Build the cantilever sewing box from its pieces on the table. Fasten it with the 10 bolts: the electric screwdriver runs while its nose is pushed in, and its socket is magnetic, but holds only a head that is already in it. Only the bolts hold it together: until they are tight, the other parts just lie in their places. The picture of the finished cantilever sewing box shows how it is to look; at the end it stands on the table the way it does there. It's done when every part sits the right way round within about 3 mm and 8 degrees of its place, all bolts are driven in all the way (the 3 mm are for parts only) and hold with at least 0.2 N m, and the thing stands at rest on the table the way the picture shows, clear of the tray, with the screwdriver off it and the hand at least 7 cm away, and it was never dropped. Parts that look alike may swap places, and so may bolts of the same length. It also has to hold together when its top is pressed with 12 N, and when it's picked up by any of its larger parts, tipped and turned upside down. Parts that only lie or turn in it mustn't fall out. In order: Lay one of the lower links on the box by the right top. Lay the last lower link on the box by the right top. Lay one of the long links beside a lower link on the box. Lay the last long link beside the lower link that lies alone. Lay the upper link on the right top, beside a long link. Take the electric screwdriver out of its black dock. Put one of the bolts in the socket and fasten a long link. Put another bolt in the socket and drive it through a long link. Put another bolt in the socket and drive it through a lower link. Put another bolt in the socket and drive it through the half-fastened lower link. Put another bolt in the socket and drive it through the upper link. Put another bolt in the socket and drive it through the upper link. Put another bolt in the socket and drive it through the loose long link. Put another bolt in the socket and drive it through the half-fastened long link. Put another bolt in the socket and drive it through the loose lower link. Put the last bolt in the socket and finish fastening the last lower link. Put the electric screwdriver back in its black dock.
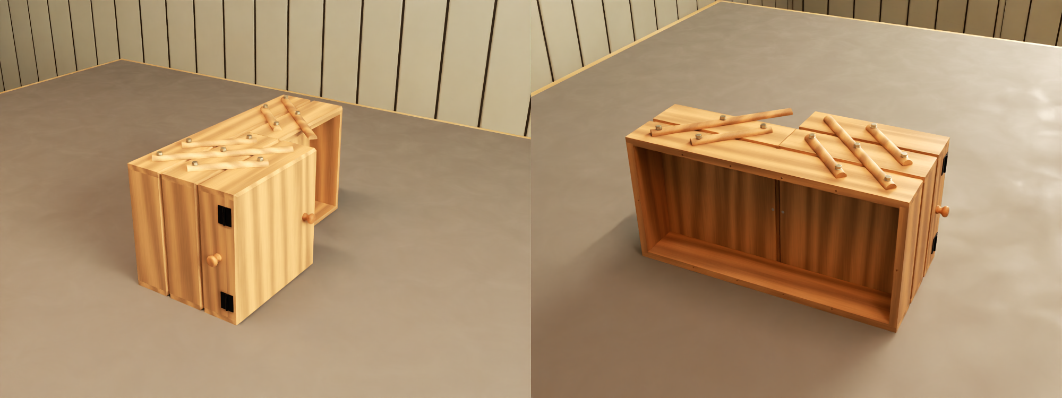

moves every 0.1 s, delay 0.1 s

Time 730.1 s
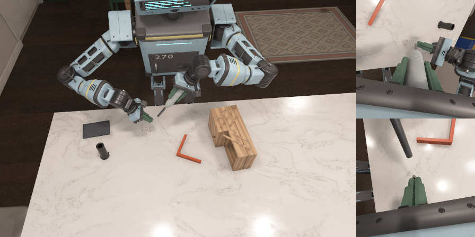C553 R461754442559581505504503400002e362714478 L489714443446584495416446493032e590692461

R506495500
R503497500
hold
hold
hold
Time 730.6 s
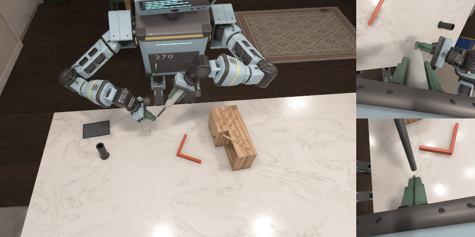C553 R464751442560580505509500400002e364715475 L489714443446584495416446493032e590692461

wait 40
R500499500
R501498500
R502496499
R504495497
R504495497
R503495499
